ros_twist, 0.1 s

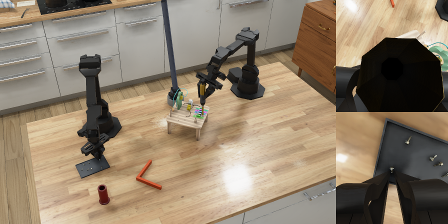R 291 -545 17, 0 -1 -100, 46 -89 0, 8. L 294 24 233, 12 -41 -90, -94 -34 2, 28. Camera 1589 -671 1310, -73 28 -63, 37 93 -1

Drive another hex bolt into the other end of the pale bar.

right_twist: {linear: {x: 0.000, y: 0.000, z: 0.000}, angular: {x: 0.00, y: 0.00, z: 0.00}}
right_gripper: {position: 0.008}
left_twist: {linear: {x: 0.000, y: 0.000, z: 0.000}, angular: {x: 0.00, y: 0.00, z: 0.00}}
left_gripper: {position: 0.023}
